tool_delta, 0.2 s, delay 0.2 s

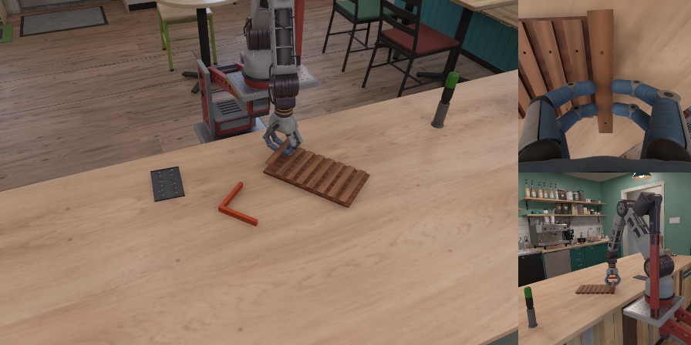R 77 883 1132, 0 100 0, -84 0 54, 19, tips 18 -18 130, 18 17 130, -18 17 130, -18 -18 130. Base. Camera 928, 0 66 75, 100 0 0

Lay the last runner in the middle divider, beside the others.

R500500520500500500485t500506497i501488493m501488494r501514492 B500500500
